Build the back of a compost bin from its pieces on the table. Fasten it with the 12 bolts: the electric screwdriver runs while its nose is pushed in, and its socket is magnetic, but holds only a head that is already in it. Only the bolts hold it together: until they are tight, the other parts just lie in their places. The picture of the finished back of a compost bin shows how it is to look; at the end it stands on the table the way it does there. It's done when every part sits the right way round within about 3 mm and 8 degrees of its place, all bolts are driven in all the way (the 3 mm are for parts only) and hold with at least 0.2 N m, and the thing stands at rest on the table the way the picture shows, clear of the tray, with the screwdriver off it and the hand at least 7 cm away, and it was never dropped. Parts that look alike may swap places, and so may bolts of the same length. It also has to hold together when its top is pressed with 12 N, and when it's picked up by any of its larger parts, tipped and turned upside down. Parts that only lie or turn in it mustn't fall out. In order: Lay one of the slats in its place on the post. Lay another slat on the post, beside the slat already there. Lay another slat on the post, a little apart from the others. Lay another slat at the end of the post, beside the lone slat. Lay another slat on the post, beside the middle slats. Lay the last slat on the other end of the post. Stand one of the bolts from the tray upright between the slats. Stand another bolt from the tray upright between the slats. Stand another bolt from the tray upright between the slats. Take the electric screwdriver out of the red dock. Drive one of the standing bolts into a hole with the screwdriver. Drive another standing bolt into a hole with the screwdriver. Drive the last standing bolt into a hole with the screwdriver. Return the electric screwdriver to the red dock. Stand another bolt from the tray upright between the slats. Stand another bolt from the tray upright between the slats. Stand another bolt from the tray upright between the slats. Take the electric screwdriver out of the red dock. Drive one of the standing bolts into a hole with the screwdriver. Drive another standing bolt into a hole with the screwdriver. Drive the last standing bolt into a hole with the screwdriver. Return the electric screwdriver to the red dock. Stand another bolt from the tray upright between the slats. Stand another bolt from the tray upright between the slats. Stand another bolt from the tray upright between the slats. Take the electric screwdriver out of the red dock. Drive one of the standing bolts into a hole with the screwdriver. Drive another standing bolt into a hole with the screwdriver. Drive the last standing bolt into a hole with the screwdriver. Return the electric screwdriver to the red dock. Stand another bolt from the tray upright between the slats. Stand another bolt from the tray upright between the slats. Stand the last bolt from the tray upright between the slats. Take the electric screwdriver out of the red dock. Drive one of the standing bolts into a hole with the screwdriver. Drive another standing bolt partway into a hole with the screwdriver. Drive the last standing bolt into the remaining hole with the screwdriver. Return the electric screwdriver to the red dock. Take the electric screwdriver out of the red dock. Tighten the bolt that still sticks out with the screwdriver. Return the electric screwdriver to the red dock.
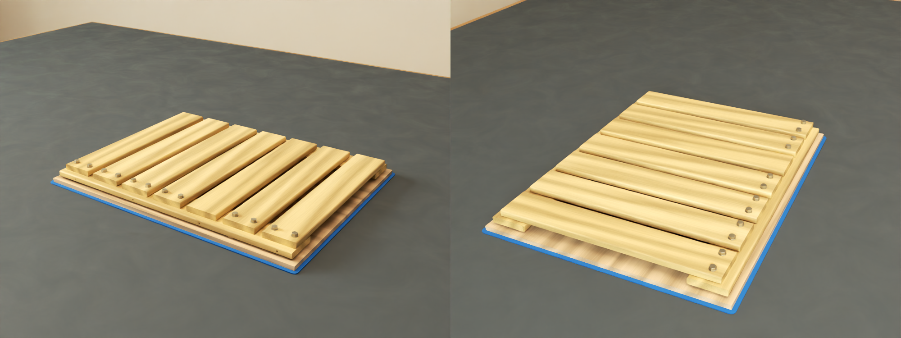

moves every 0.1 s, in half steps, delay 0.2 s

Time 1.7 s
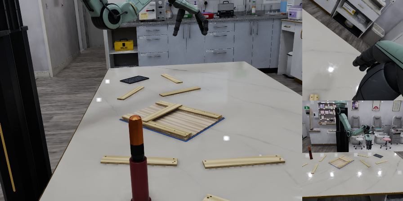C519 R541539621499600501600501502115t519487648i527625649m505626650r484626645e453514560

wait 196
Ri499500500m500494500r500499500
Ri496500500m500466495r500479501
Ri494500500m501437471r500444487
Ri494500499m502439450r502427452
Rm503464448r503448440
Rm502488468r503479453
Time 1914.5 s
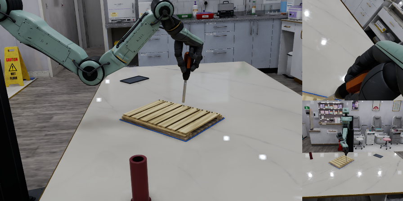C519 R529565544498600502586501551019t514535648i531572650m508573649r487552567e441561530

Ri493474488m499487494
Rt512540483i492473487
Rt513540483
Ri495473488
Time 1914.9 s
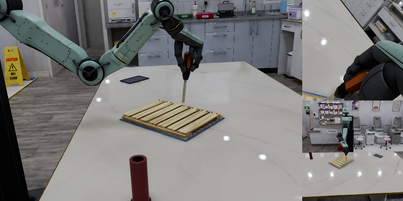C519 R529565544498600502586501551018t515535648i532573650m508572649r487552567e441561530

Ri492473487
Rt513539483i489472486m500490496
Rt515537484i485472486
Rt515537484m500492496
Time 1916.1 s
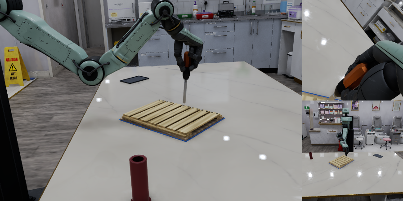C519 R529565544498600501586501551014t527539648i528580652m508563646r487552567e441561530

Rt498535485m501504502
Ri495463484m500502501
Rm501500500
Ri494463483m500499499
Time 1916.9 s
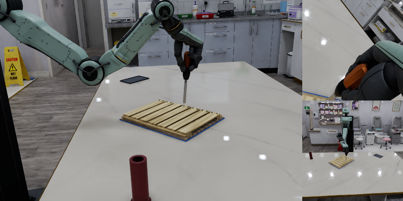C519 R529565544498600501586501551014t523539648i530579652m507565647r487552567e441561530

Rt499535484m501502501
Rt496535484i504467487m501505502
Rt494535485i504466487
Ri504465486
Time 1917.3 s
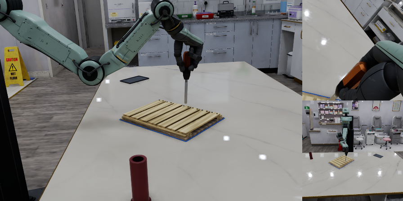C519 R529565544498600501586501551013t527539648i522580651m507563645r487552567e441561530

Rt494534485i504464486
Rt495534485i502463485m501502501
Ri496463484m501497499
Rt504532486m501495498
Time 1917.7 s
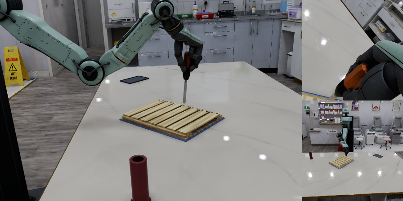C519 R529565544498600501586501551015t516541647i531579652m507569648r487552567e441561530

Rt505532486m501495499
Rt508533486
hold
Rt510533486i493465484
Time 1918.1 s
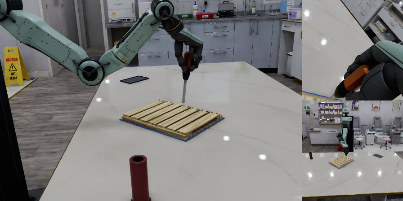C519 R529565544498600501586501551014t513540647i533577651m508570648r487552567e441561530

hold
Rm500496499
Rt507535485i495467486m500498499
Rm500499500
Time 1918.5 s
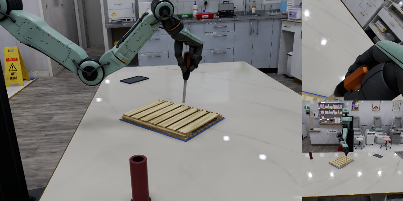C519 R529565544498600501586501551015t518539648i530578651m508567648r487552567e441561530

Ri494465484
Rt511534486i490466484m500496499
Rt513534486m500495498
Rt514534486i492466484
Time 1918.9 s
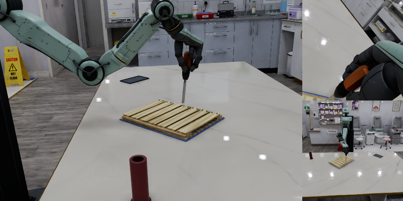C519 R529565544498600501586501551014t513540647i533576651m508569649r487552567e441561530

Rt511535485i495468486m501498499
Ri495467486m501500500
Ri495466485
Rt505535485i497464485m500502501
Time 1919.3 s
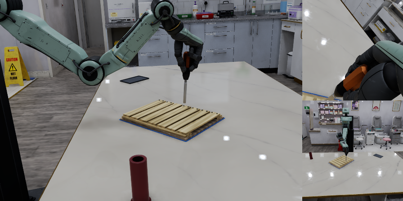C519 R529565544498600501586501551015t521539648i529579651m508566648r487552567e441561530

Ri495464484m500501500
Ri493464484m500499499
Rm500498499
Ri495464484
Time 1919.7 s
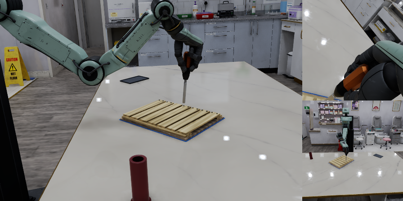C519 R529565544498600501586501551015t518539648i531578651m508568648r487552567e441561530

hold
Rt509535485
hold
hold
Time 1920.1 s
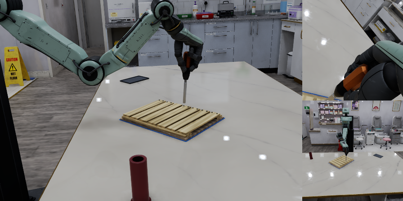C519 R529565544498600501586501551014t517540647i533578651m508568648r487552567e441561530

hold
hold
Rt510535485
hold
Rt511535485
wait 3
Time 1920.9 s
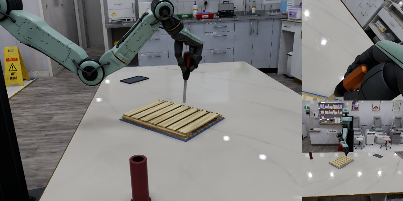C519 R529565544498600501586501551015t518539648i533578651m508568648r487552567e441561530

hold
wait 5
Rt511535484
hold
hold
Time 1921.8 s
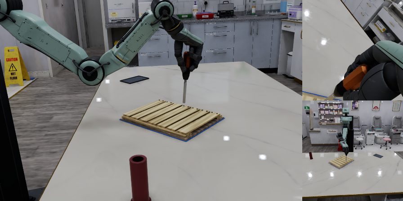C519 R529565544498600501586501551015t519539648i533578651m508568648r487552567e441561530

Rt510535485
hold
hold
hold
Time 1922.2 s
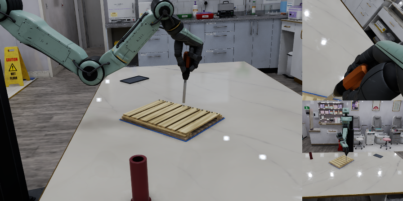C519 R529565544498600501586501551015t520539648i533578651m508567648r487552567e441561530

hold
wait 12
R500498497502500496500
R500500493504500492500
R500500490503500490500
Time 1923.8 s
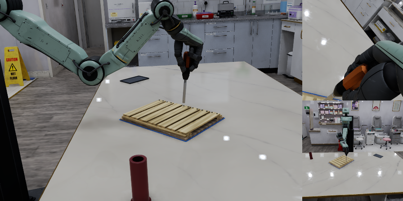C519 R530565543499600502586500551015t520539648i533578651m508567648r487552567e441562530

R501500492503500490500
R501504494504500492500
R501506494502500493500
R499508496
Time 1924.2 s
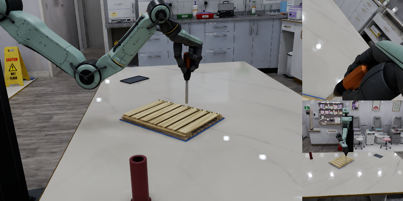C519 R530566542506600504586493551015t520539648i533578651m508567648r487552567e438565528

R499506498
R499502498
hold
hold
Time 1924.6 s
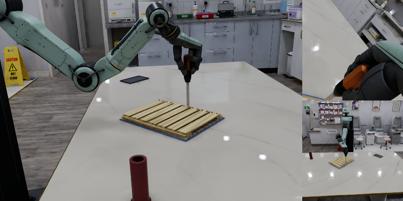C519 R530567541507600505585491551015t520539648i533578651m508567648r487552567e436566528

R500498500
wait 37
Rt510534485
hold
hold
hold
